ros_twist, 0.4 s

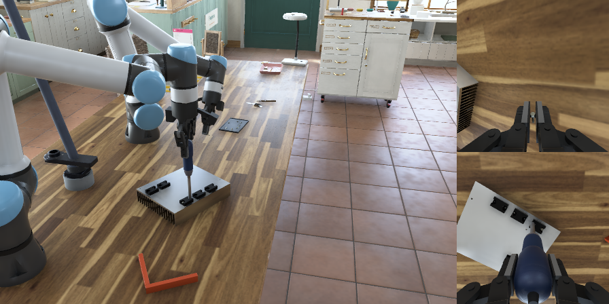R 438 -82 235, 0 -2 -100, 0 -100 2, 34. L 366 371 92, -7 -50 -87, 7 86 -50, 6. Camera 802 -1122 781, -20 87 -46, 97 22 0

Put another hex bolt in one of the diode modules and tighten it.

right_twist: {linear: {x: -0.001, y: 0.000, z: -0.002}, angular: {x: 0.00, y: 0.00, z: 0.00}}
right_gripper: {position: 0.024}
left_twist: {linear: {x: -0.035, y: -0.238, z: 0.013}, angular: {x: -0.30, y: 0.58, z: 0.70}}
left_gripper: {position: 0.004}
